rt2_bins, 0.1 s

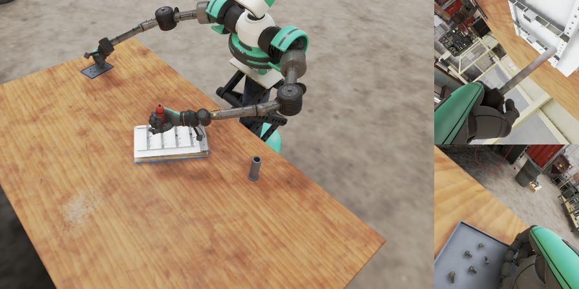R 586 -614 -1, -3 -9 -100, 1 -100 9, 0, tips 17 39 106, 19 55 108, 6 43 74, -10 40 66, -21 39 60. L 740 111 183, 99 -11 -11, 12 98 15, 0, tips 35 -63 103, 20 -37 68, 5 -36 68, -9 -32 64, -22 -30 62. Base. Camera 1183 938 1115, -48 -48 -74, -75 66 6

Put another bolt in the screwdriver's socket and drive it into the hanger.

0 128 128 128 128 128 128 255 128 129 128 128 128 128 128 128 128 128 128 128 128 128 128 128 128 128 128 128 128 255 128 128 128 128 128 128 128 128 128 128 128 128 128 128 128 128 128 128
